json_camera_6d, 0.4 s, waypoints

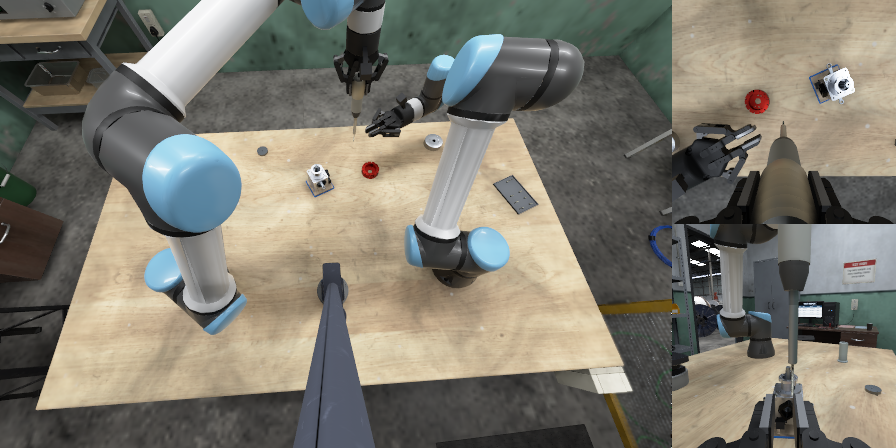R 130 -326 851, -85 48 -20, -52 -79 33, 14. L 60 -373 661, 0 38 93, -100 6 -2, 37. Camera 839, 0 -38 -92
{"right": {"position": [0.130, -0.326, 0.851], "rotation": [-0.005, -0.384, -0.923, -0.522, -0.787, 0.330], "gripper": 0.014}, "left": {"position": [0.060, -0.373, 0.661], "rotation": [0.061, 0.923, -0.379, -0.998, 0.057, -0.024], "gripper": 0.037}}

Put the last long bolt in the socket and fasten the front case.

{"right": {"position": [0.209, -0.311, 0.861], "rotation": [-0.190, -0.282, -0.940, -0.512, -0.789, 0.340], "gripper": 0.017}, "left": {"position": [0.005, -0.330, 0.649], "rotation": [0.061, 0.924, -0.378, -0.998, 0.056, -0.023], "gripper": 0.028}}
